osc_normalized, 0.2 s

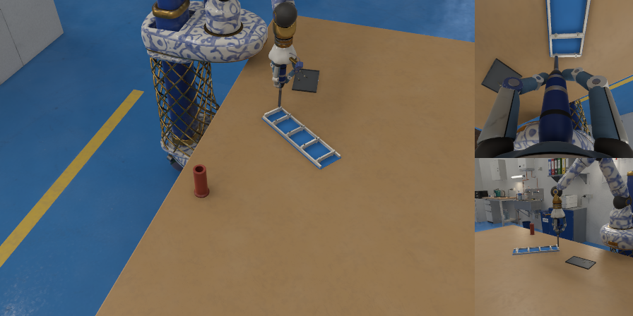R 375 -271 139, 0 4 -100, -93 -37 -1, 20, tips 0 -17 146, 22 10 146, -10 8 145. Base. Camera 668 -1549 1056, -24 67 -71, 94 33 -1

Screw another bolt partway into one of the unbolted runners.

[-0.009, 0.001, -0.002, 0.000, 0.000, 0.000, 0.71, 0.000, 0.000, 0.000, 0.000, 0.000, 0.000, 0.000, 0.000, 0.000, 0.000, 0.000, 0.000]
